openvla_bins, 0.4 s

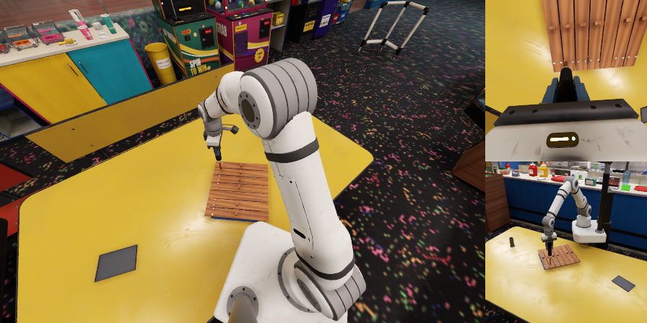R -116 -53 755, -1 57 82, -8 82 -57, 30. Base. Head 22 55. Camera 785, 0 -57 -82

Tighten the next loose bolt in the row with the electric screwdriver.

128 128 128 128 128 128 0 128 128 128 128 128
